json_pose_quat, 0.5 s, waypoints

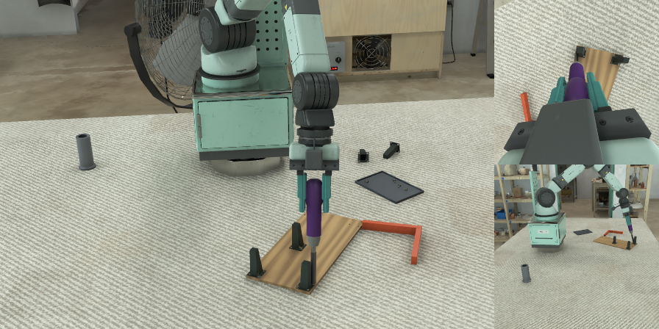R 572 127 163, 29 -5 -96, -14 -99 1, 35. Camera 1819 -7 840, -91 0 -42, 3 100 -4
{"arm": {"position": [0.572, 0.127, 0.163], "rotation": [0.014, 0.987, -0.070, 0.146], "gripper": 0.035}}

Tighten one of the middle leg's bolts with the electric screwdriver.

{"arm": {"position": [0.548, 0.132, 0.166], "rotation": [0.022, 0.973, -0.068, 0.219], "gripper": 0.025}}
